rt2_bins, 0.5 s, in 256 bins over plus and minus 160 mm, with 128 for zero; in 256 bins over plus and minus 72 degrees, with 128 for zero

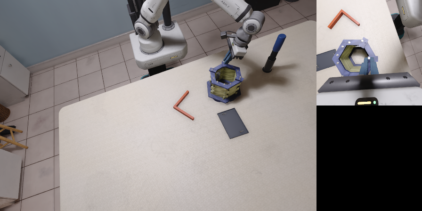R 449 322 180, -13 -32 -94, -98 20 6, 6. Base. Camera 1062 -42 937, -53 -2 -85, 23 96 -17

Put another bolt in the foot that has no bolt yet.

0 117 132 120 123 128 128 255 128 128 128
